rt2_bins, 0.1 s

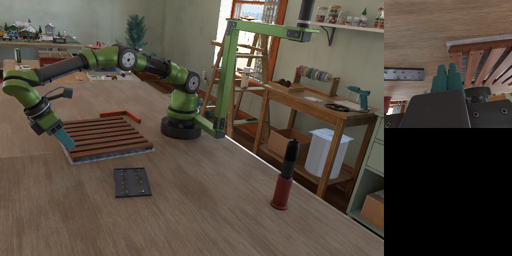R 460 157 72, -54 -2 -84, 12 -99 -5, 6. Camera 584 1042 476, -49 -80 -36, -87 48 11

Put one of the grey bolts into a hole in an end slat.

0 128 127 122 125 128 126 254
